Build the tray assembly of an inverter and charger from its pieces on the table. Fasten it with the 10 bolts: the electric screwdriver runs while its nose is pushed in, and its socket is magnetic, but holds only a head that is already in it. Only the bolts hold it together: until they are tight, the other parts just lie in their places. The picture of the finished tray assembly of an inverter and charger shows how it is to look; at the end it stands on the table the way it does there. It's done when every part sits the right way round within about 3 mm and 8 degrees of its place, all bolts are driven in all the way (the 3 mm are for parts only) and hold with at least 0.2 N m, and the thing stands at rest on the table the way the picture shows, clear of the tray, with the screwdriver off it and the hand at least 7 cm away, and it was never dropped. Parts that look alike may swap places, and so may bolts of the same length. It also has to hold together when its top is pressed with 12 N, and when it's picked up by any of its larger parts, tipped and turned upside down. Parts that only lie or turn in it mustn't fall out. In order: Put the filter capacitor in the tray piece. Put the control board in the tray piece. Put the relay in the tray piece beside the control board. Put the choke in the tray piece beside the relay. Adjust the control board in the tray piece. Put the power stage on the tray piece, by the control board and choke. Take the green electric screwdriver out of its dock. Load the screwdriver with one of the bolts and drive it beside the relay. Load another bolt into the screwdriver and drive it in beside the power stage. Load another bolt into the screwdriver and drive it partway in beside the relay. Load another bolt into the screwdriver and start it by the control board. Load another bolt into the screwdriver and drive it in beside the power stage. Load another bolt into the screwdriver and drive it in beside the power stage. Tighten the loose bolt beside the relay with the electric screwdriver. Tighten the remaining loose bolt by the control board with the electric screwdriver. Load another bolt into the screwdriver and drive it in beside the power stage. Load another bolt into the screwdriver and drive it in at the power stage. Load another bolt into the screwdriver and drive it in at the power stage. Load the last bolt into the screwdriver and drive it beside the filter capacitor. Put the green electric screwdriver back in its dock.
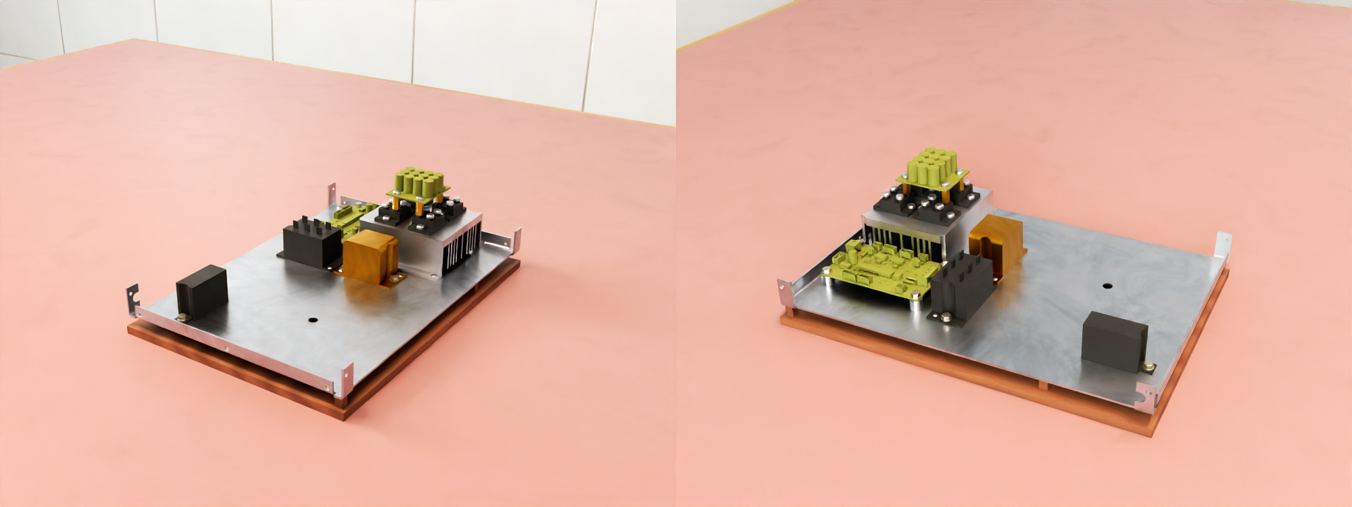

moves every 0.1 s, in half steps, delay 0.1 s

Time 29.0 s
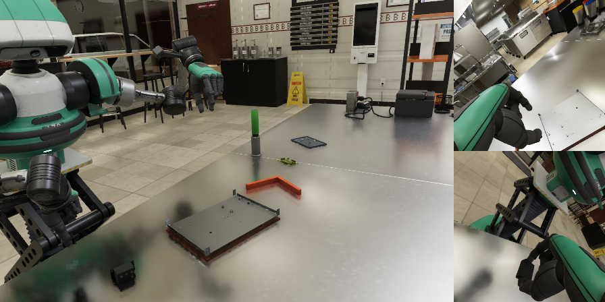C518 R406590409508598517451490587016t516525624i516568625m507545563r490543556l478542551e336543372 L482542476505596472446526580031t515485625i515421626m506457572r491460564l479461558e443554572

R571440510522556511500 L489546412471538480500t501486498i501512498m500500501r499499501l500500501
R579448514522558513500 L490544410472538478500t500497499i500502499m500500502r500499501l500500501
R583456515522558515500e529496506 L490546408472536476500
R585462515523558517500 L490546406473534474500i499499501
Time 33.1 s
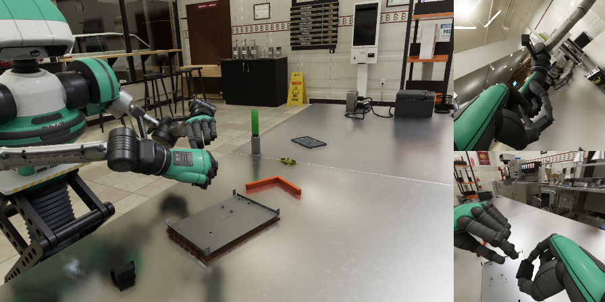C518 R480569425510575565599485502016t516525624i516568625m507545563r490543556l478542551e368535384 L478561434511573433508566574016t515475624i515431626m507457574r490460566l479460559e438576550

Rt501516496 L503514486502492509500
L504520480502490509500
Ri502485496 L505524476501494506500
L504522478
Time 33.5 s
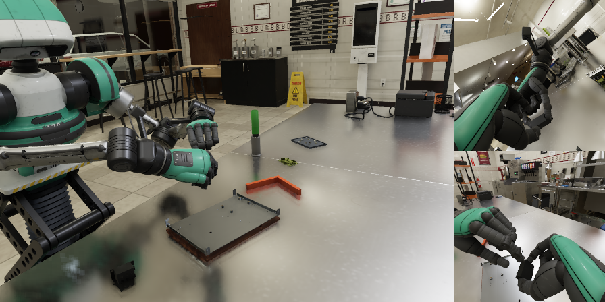C518 R480569425510575565599485502016t516524624i516567625m507545563r490543556l478542551e368535384 L479566431511575435499566575016t515475624i515431626m507457574r490460566l479460559e437577547

L504518482
L501516486
L500512490
L502508492
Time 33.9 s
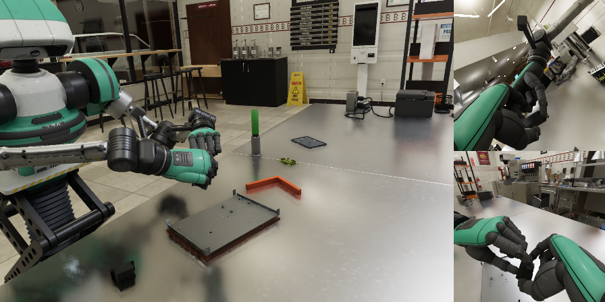C518 R480569425510575565599485502016t516525624i516568625m507545563r490543556l478542551e368535384 L480569428510575435499566575016t515475624i515431626m507457574r490460566l479460559e437578545

Rt502516496
hold
hold
hold
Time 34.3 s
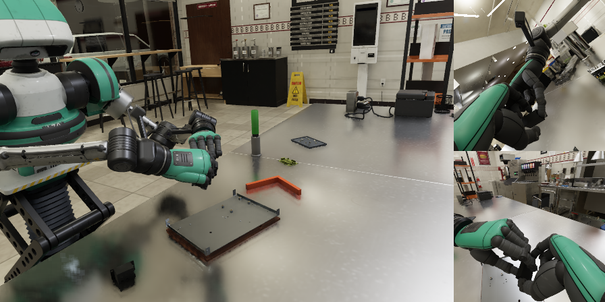C518 R480569424510575565599485502016t516525624i516568625m507545563r490543556l478542551e368535384 L480570427510575435499566575016t515475624i515431626m507457574r490460566l479460559e437578544

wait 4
Lt500496501i500506500
hold
Lt500495500i501507500
Lt500494500i501507500
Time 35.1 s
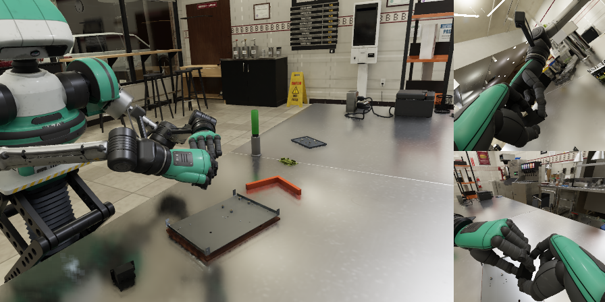C518 R480569425510575565599485502016t516525624i516568625m507545563r490543556l478542551e368535384 L480570427510575435499566575008t515470625i516438626m507457574r490460566l479460559e437578544

Lt500494500i501506500
Lt500495500i500505500
Lt500498499i500505499
Lt500491497i501511496m500500498r500500499l500500499
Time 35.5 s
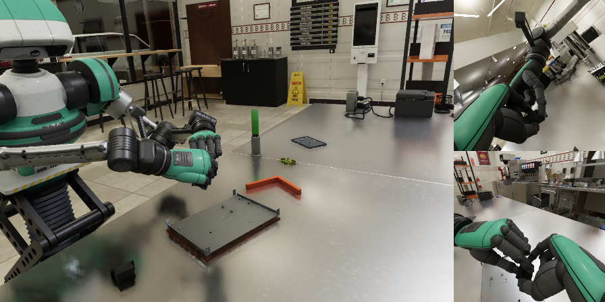C518 R480570425510575565599485502016t516525624i516568625m507545563r490543556l478542551e368536384 L480570427510575435499566575004t515467625i515441626m507457574r490460566l479460559e437578544

Lt501485495i503517494m500500497r500500497l500500497
Lt501482494i503518493m500500497
Lt502482494i504519493m500500497r500500497l501500498
Lm500500497r500500497l501499498
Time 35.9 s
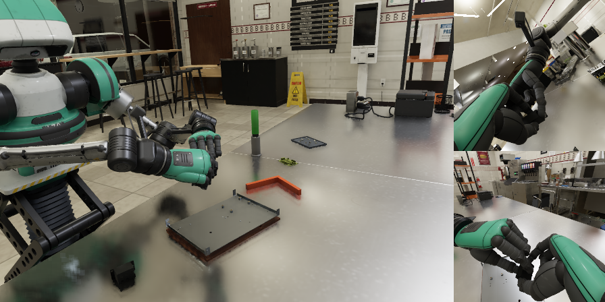C518 R480570425510575565599485502016t517524624i516567625m507545563r490543556l478542551e368536384 L480570427511575435499566575002t516466624i518442626m507457570r490460562l479460556e437578544

Lm500500497l501499498
Li500519492m500500497r500500497l500500498
Rt500516496i501486496 Lm500500497l500500498
L498500500500500500500m500500497r500499497l500500498
